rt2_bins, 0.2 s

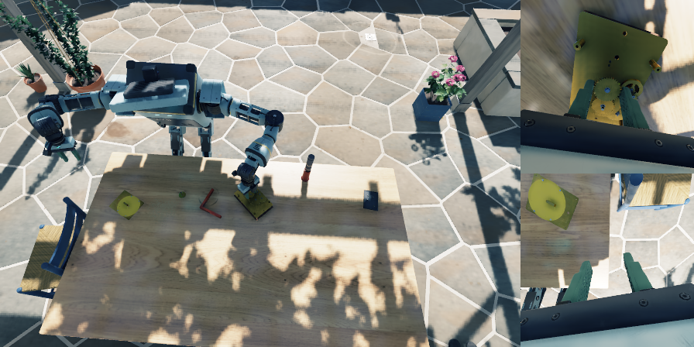R 439 -403 1037, 13 1 -99, 24 -97 3, 47. L 466 473 835, 8 8 -99, -74 68 0, 39. Base. Camera 1120 568 2187, -50 -3 -86, -7 100 0

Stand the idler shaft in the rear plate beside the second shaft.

0 128 128 128 128 128 128 146 128 128 127 128 128 128 187 128 128 128
